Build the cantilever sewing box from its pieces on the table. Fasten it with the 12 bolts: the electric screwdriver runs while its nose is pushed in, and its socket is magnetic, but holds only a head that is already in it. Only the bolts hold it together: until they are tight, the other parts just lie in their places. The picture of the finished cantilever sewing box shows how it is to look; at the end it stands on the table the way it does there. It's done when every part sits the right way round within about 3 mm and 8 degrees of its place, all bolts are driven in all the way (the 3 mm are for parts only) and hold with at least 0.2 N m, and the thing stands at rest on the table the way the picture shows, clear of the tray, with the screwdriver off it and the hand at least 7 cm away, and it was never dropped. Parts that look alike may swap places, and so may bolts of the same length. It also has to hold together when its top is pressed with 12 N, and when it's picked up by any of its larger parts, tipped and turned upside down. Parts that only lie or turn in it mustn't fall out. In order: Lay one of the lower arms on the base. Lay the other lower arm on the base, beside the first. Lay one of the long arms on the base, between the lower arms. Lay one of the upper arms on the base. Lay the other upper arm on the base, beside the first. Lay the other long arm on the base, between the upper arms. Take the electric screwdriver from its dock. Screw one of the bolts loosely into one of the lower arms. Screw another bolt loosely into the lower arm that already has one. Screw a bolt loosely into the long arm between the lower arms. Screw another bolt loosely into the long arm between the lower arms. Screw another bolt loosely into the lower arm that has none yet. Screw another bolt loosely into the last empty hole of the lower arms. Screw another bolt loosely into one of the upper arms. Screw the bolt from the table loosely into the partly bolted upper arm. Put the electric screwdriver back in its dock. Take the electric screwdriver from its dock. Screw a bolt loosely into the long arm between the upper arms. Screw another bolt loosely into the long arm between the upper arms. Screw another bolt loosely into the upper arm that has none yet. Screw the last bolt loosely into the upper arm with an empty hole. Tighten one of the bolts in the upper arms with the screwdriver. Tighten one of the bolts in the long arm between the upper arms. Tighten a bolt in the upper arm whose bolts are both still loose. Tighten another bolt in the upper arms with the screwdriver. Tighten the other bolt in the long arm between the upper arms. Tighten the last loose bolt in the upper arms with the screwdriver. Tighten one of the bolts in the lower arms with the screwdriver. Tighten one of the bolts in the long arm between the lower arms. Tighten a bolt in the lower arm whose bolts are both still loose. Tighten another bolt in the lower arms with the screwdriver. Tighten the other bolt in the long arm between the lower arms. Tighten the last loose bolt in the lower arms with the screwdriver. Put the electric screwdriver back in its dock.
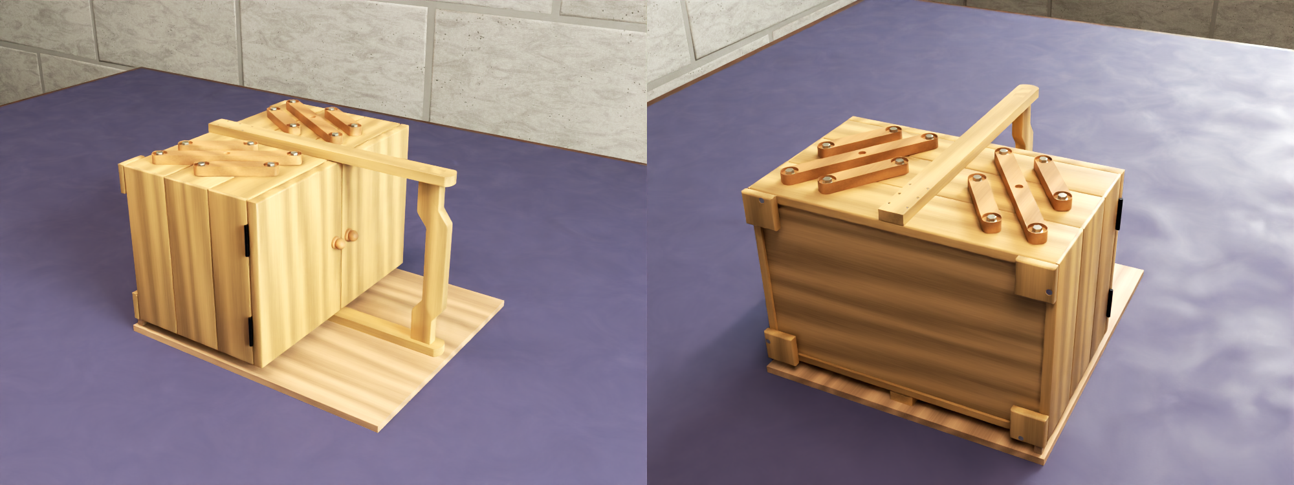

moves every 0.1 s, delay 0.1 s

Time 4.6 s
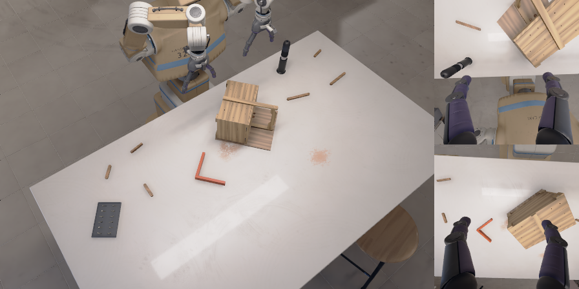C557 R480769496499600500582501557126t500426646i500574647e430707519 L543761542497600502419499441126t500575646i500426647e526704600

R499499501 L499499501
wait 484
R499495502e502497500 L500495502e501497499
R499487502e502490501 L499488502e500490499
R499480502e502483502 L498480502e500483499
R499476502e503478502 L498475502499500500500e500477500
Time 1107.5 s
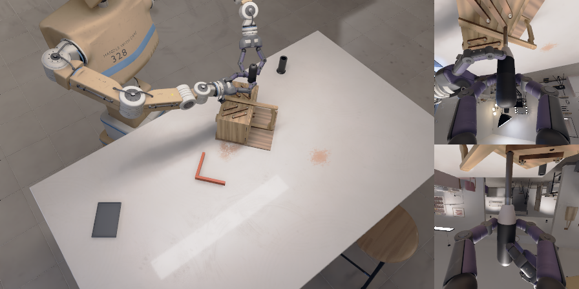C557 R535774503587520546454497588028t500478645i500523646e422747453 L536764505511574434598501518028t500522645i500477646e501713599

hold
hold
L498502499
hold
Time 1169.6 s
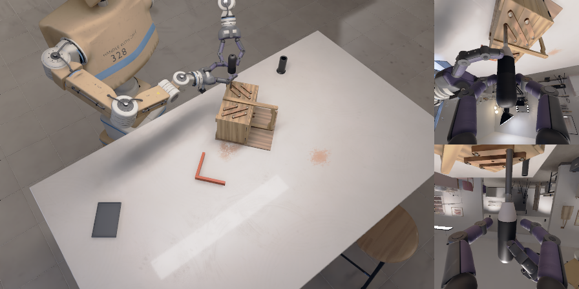C557 R515773516587519546454496589050t500466646i500533647e416748443 L516764519511573433598501517028t500522645i500477646e499715619

hold
hold
hold
hold
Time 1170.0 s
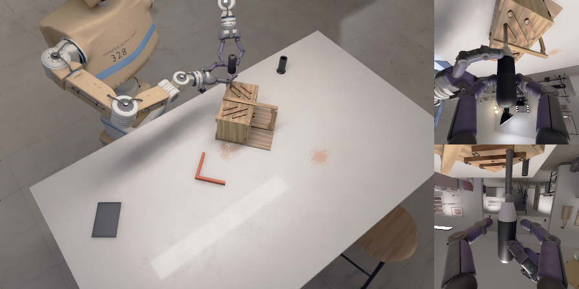C557 R515773516587519546454496588050t500466646i500533647e416748443 L516764519511573433598501517028t500522645i500477646e499715619

hold
hold
hold
hold
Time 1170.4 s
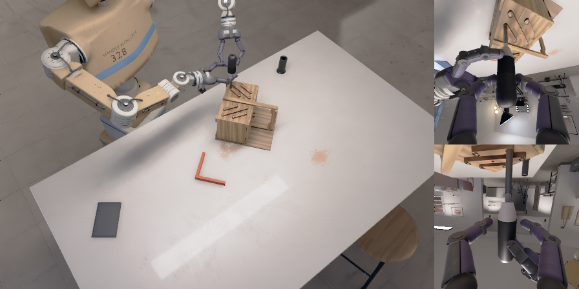C557 R515773516587519546454496588050t500466646i500533647e416748443 L516764519511573433598501517028t500522645i500477646e499715619

hold
hold
hold
hold
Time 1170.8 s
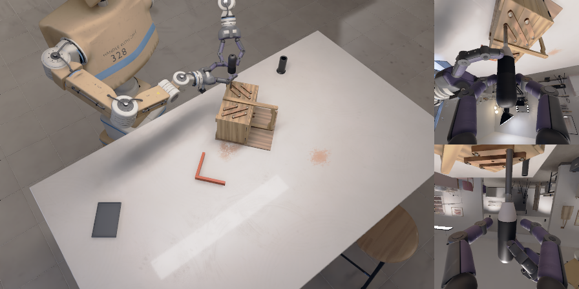C557 R515773516587519546454496588050t500466646i500533647e416748443 L516764519511573433598501517028t500522645i500477646e499715619

hold
hold
hold
hold
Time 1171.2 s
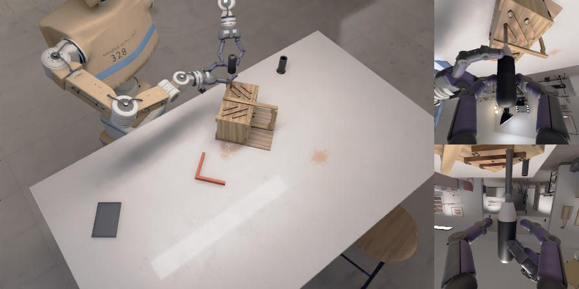C557 R515773516587519546454496588050t500466646i500533647e416748443 L516764519511573433598501517028t500522645i500477646e499715619

hold
hold
hold
hold
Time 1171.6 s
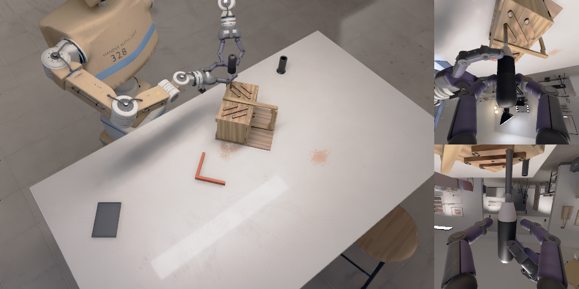C557 R515773516587519546454496588050t500466646i500533647e416748443 L516764519511573433598501517028t500522645i500477646e499715619

hold
hold
hold
hold
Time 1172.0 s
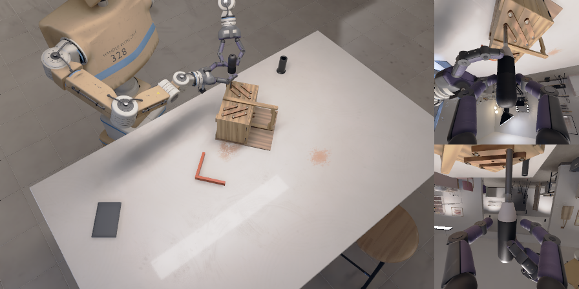C557 R515773516587519546454496588050t500466646i500533647e416748443 L516764519511573433598501517028t500522645i500477646e499715619

hold
hold
hold
hold
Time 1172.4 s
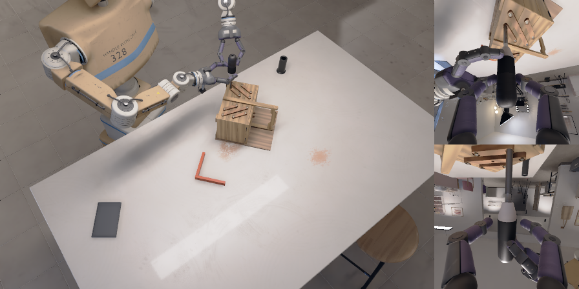C557 R515773516587519546454496588050t500466646i500533647e416748443 L516764519511573433598501517028t500522645i500477646e499715619

hold
hold
hold
hold
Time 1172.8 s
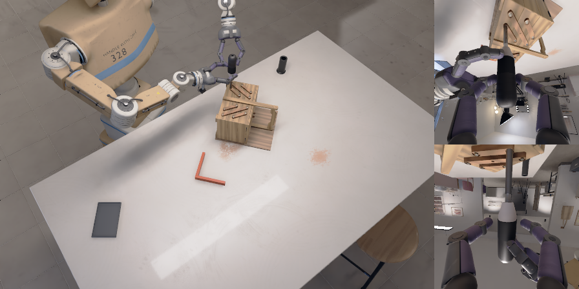C557 R515773516587519546454496588050t500466646i500533647e416748443 L516764519511573433598501517028t500522645i500477646e499715619

hold
hold
Lt500473487
hold
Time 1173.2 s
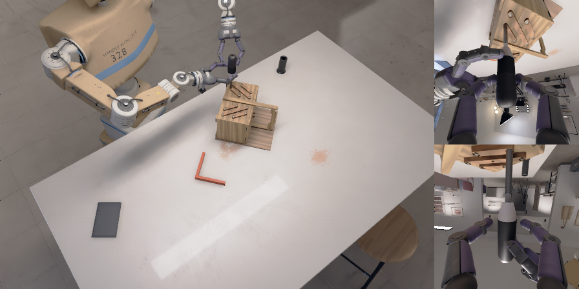C557 R515773516587519546454496588050t500466646i500533647e416748443 L516764519511573433598501517028t500522645i500477646e499715619

hold
hold
hold
hold
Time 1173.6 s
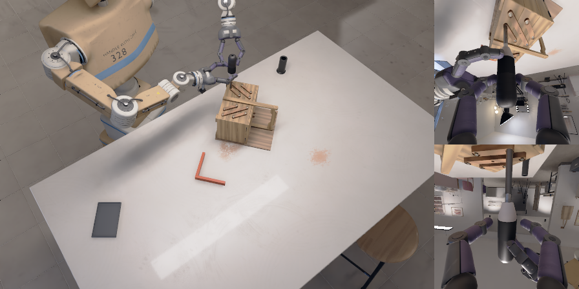C557 R515773516587519546454496588050t500466646i500533647e416748443 L516764519511573433598501517028t500522645i500477646e499715619

hold
hold
hold
hold
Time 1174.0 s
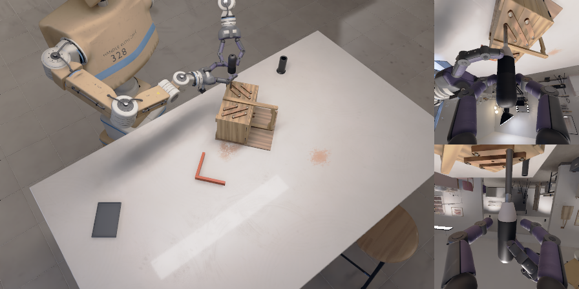C557 R515773516587519546454496588050t500466646i500533647e416748443 L516764519511573433598501517028t500522645i500477646e499715619

hold
hold
hold
hold
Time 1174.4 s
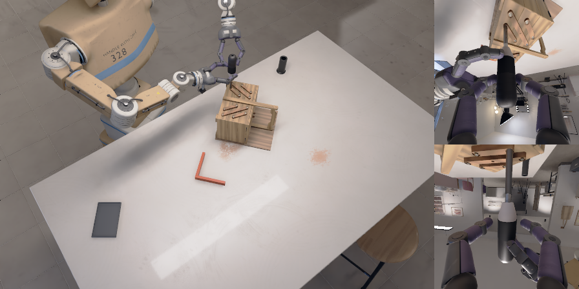C557 R515773516587519546454496588050t500466646i500533647e416748443 L516764519511573433598501517028t500522645i500477646e499715619

hold
hold
hold
hold
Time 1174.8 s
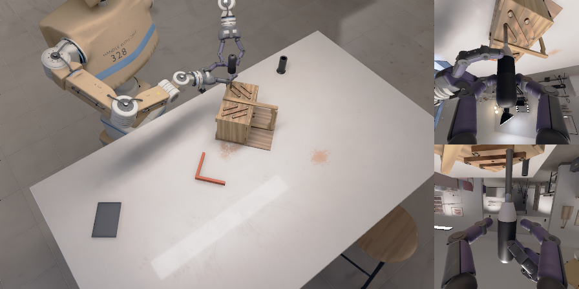C557 R515773516587519546454496588050t500466646i500533647e416748443 L516764519511573433598501517028t500522645i500477646e499715619

hold
hold
hold
hold
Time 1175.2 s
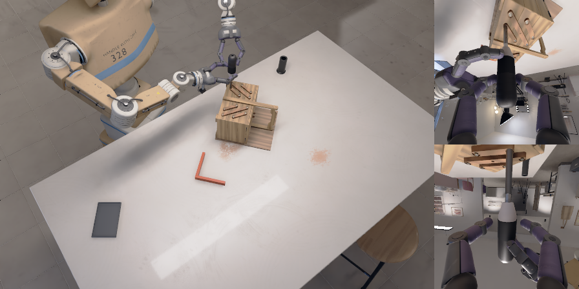C557 R515773516587519546454496588050t500466646i500533647e416748443 L516764519511573433598501517028t500522645i500477646e499715619

hold
hold
hold
hold
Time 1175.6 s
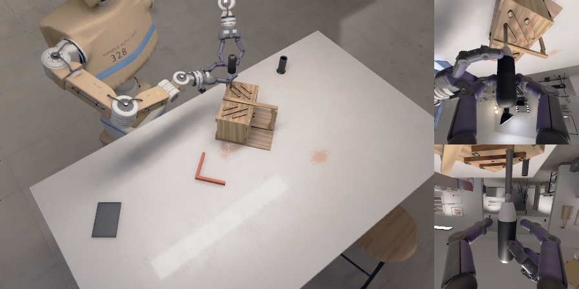C557 R515773516587519546454496588050t500466646i500533647e416748443 L516764519511573433598501517028t500522645i500477646e499715619

hold
hold
hold
hold
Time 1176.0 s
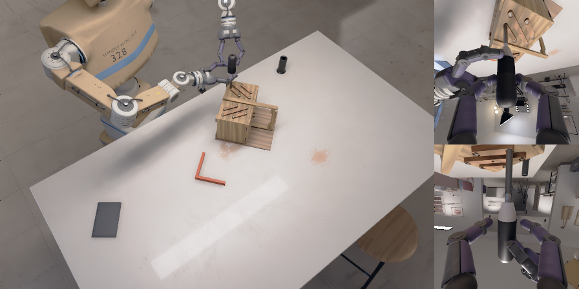C557 R515773516587519546454496588050t500466646i500533647e416748443 L516764519511573433598501517028t500522645i500477646e499715619

hold
hold
hold
hold
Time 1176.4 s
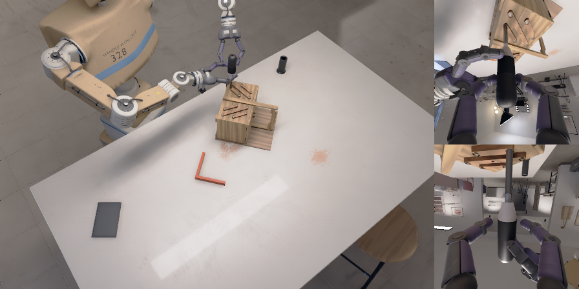C557 R515773516587519546454496588050t500466646i500533647e416748443 L516764519511573433598501517028t500522645i500477646e499715619

hold
hold
hold
hold
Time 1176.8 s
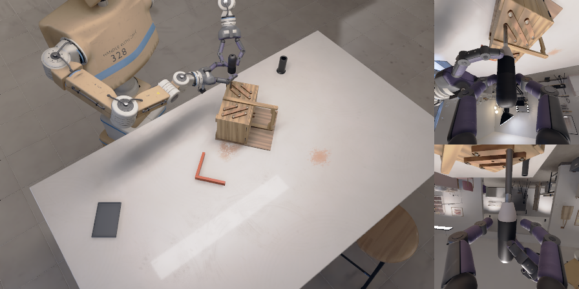C557 R515773516587519546454496588050t500466646i500533647e416748443 L516764519511573433598501517028t500522645i500477646e499715619

hold
hold
hold
hold
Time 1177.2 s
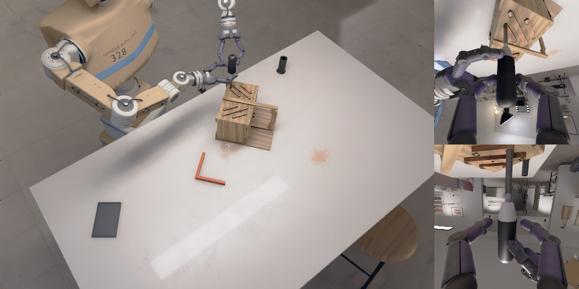C557 R515773516587519546454496588050t500466646i500533647e416748443 L516764519511573433598501517028t500522645i500477646e499715619

hold
hold
hold
hold
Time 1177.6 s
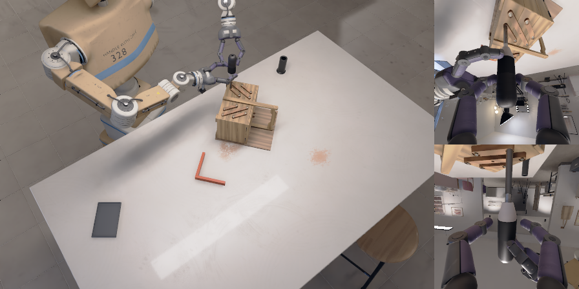C557 R515773516587519546454496588050t500466646i500533647e416748443 L516764519511573433598501517028t500522645i500477646e499715619

hold
hold
hold
hold
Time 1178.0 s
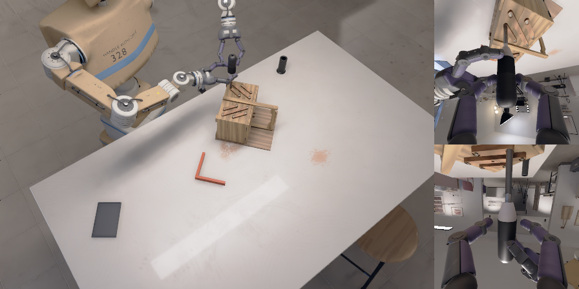C557 R515773516587519546454496588050t500466646i500533647e416748443 L516764519511573433598501517028t500522645i500477646e499715619

hold
hold
hold
hold
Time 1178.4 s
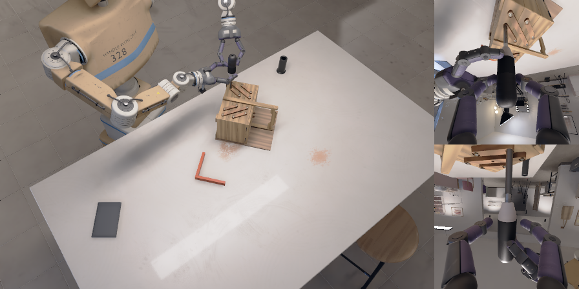C557 R515773516587519546454496588050t500466646i500533647e416748443 L516764519511573433598501517028t500522645i500477646e499715619

hold
hold
hold
hold
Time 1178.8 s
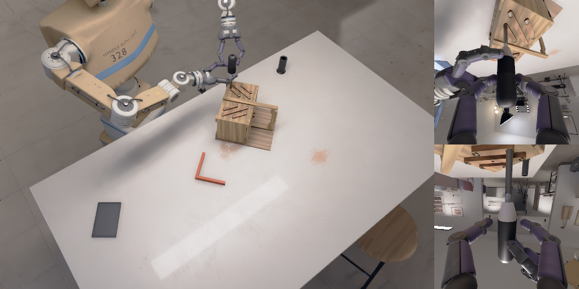C557 R515773516587519546454496588050t500466646i500533647e416748443 L516764519511573433598501517028t500522645i500477646e499715619

hold
hold
hold
hold
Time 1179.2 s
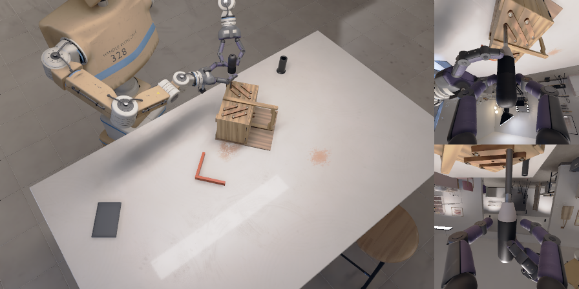C557 R515773516587519546454496588050t500466646i500533647e416748443 L516764519511573433598501517028t500522645i500477646e499715619

hold
hold
hold
hold
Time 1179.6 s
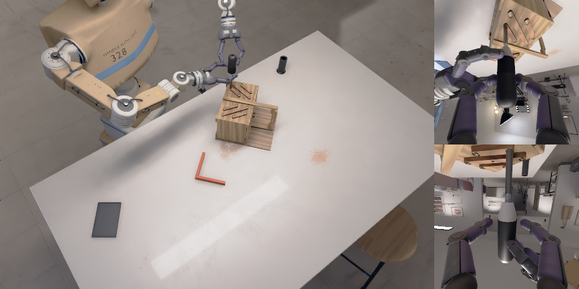C557 R515773516587519546454496589050t500466646i500533647e416748443 L516764519511573433598501517028t500522645i500477646e499715619

hold
hold
hold
hold
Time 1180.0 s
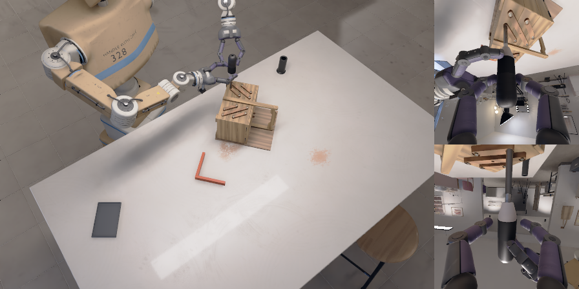C557 R515773516587519546454496588050t500466646i500533647e416748443 L516764519511573433598501517028t500522645i500477646e499715619

hold
hold
hold
hold
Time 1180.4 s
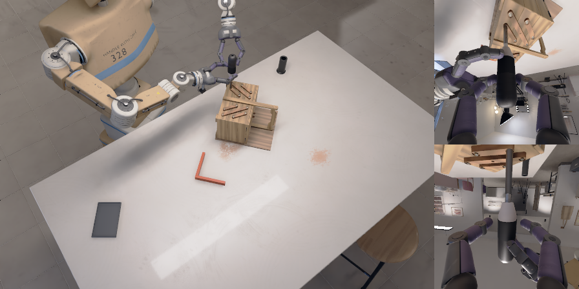C557 R515773516587519546454496588050t500466646i500533647e416748443 L516764519511573433598501517028t500522645i500477646e499715619

hold
hold
hold
hold
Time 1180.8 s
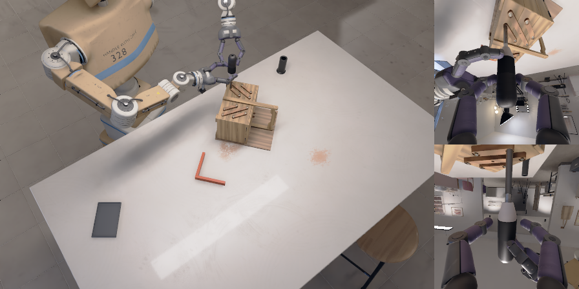C557 R515773516587519546454496588050t500466646i500533647e416748443 L516764519511573433598501517028t500522645i500477646e499715619

hold
R497497499 L498496500
R495494498 L498494500
R491491496 L498490500
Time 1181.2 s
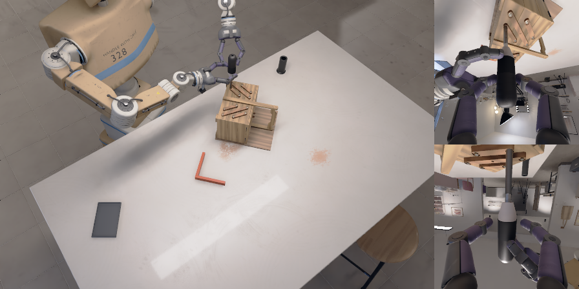C557 R514772516587519546454496588050t500466646i500533647e416748442 L516764519511573433598501517028t500522645i500477646e499715619

R487489493e496491489 L498486500
R482488490 L498487500
R479488488 L498488500
R478490488 L498490500
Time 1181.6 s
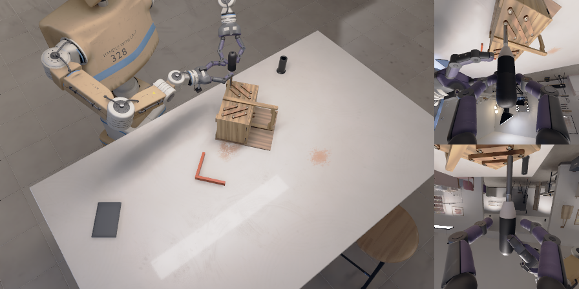C557 R508768512587519546454496589050t500467646i500533647e412744435 L516759519511573433598501518028t500522645i500477646e498712619

R478493489 L498492500
R482495491
R488497494 L498496500
R494498497
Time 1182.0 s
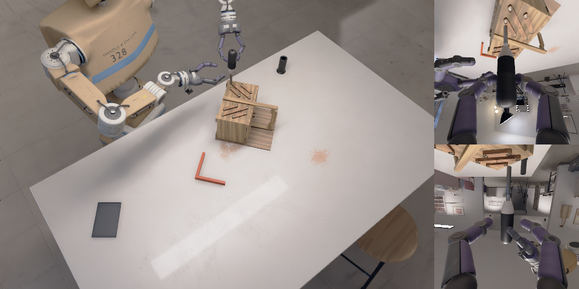C557 R500766508587519546454496589050t500467646i500533647e407744429 L516757519511573433598501517028t500522645i500477646e498712619

hold
hold
hold
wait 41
R497498498 L500497504500499500500
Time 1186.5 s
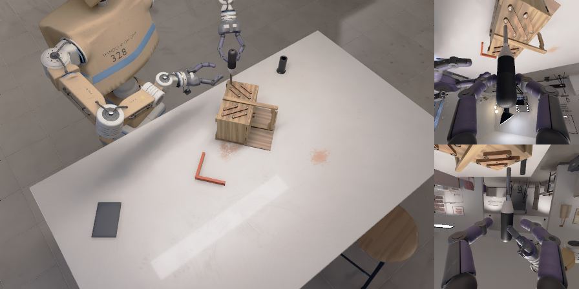C557 R499766508587519546454496588050t500467646i500533647e407744429 L516757519511573433598501517028t500522645i500477646e498712619

R496498497 L503496509501497500500
R494497495 L507493520502494500500
R491496492 L511490531502491501500
R488496489 L514488539502488501500e489495523
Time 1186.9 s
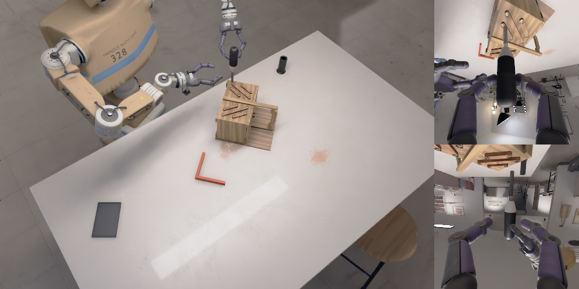C557 R498766507587519546454496589050t500467646i500533647e406744428 L518756524515574435597501522028t500522645i500477646e497711622

R486497486e487495487 L517487544502486501500
R483497482 L519486547503485501500
R480495480 L520487548503485500500
R479495479 L524492545502485500500e489501518
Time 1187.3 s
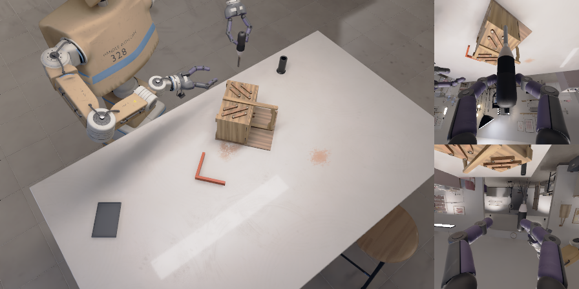C557 R493764501587519546454496589050t500467646i500533647e400742422 L527752543526576441591502541028t500522645i500477646e492710633

R481494479 L530498540501484500500
R480495479 L536505537501484500500
R480494479 L538511532502485499500
R479494478 L540516530501484499500e501504500
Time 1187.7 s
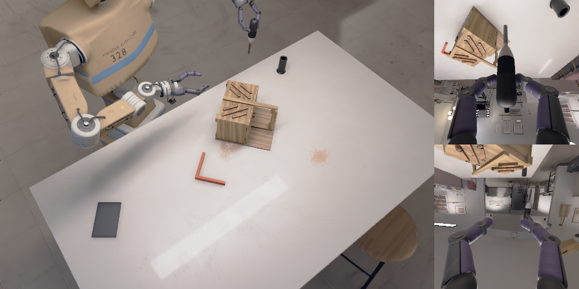C557 R484763492587519546454496589050t500467646i500533647e389740415 L541751561538577449579501561028t500522645i500477646e488711640

R478495478 L540519528500484499500
R478495479e472492489 L541520527500485498500
R480495480 L542520525500485497500
R482495481 L542520523500485497500
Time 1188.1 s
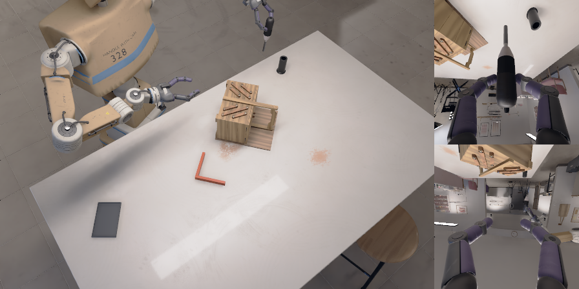C557 R475761482587519546454497589050t500467646i500533647e376738409 L560760574549577460563501577028t500522645i500477646e489714640

R483496482 L542520523499485497500
R485497485 L538520521499486497500
R489497489 L530518518499488497500
R492497492 L519516512499492497500
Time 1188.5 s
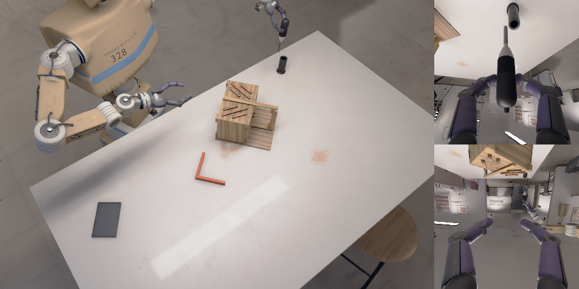C557 R468759474587519546454497589050t500467646i500533647e363735407 L581771586559575471543500590028t500522645i500477646e493719634

R493498495 L508514505
L501508500
R497499499
hold
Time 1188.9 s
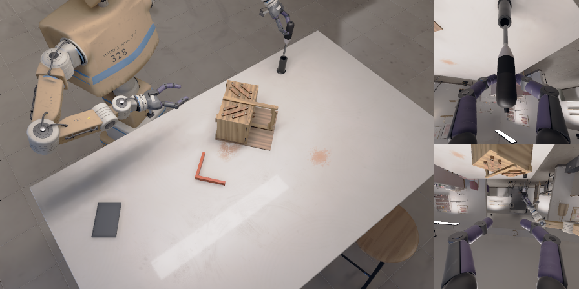C557 R466759473587519546454497589050t500467646i500533647e361735407 L585777588562574474539500592028t500522645i500477646e494721634

hold
hold
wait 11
L498500499
L498505499
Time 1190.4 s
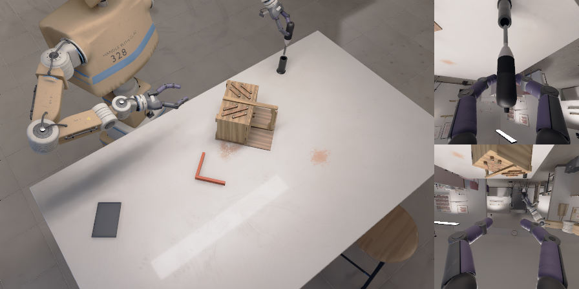C557 R466759473587519546454496589050t500467646i500533647e361735407 L585778588562574474539500592028t500522645i500477646e494721634

L498513499500499499500
L497521499
L497525499499500499500
L498527499
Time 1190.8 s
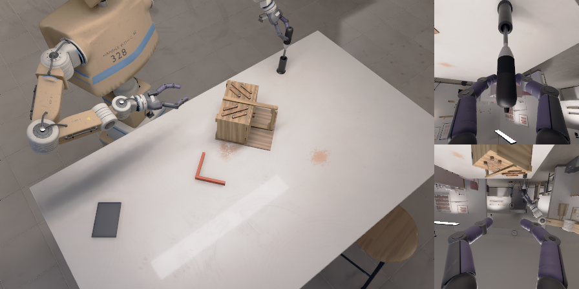C557 R466759473587519546454496589050t500467646i500533647e361735407 L585787587563573474538500592028t500522645i500477646e494725634

L498527500
L498524500
L498519500
L498512499
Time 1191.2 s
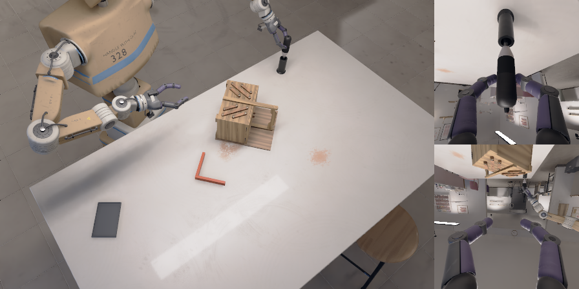C557 R466759473587519546454496589050t500467646i500533647e361735407 L585799587563573473538500592028t500522645i500477646e494730633

L498504499
L498500500
hold
hold
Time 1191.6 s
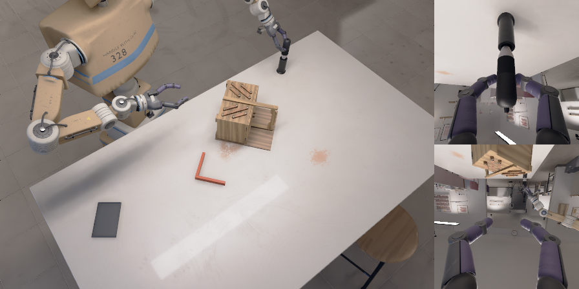C557 R466759473587519546454496589050t500467646i500533647e361735407 L585801587563573473538500592028t500522645i500477646e494731633

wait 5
L498497500
hold
L498499501
L498500500
L498501500
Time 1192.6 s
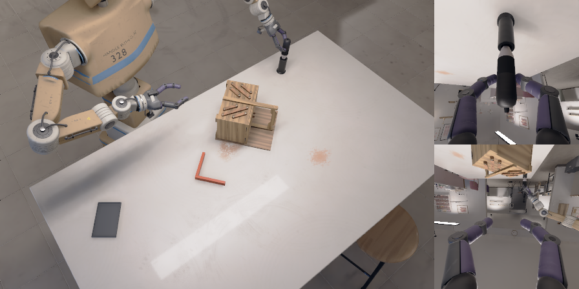C557 R466759473587519546454496589050t500467646i500533647e361735407 L585801588563573473538500592028t500522645i500477646e494731633

L498502500
L498502500
L498502500
L498502500
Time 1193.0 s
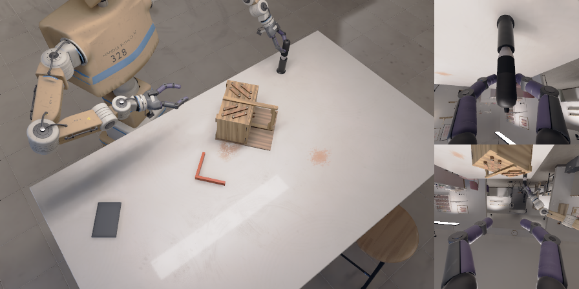C557 R466759473587519546454496589050t500467646i500533647e361735407 L585803588563573473538501592028t500522645i500477646e494732633

hold
L498498500i500541479
hold
hold
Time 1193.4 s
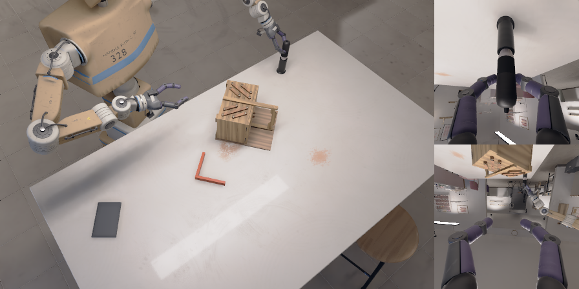C557 R466759473587519546454496589050t500467646i500533647e361735407 L585804588563573473538500592028t500522645i500477646e494733632

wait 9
L498499500t500486495i500522492
Lt500501500i500501500
Lt500502500i500498500
L499499500t500504500i500496500
Lt500510500i500490500
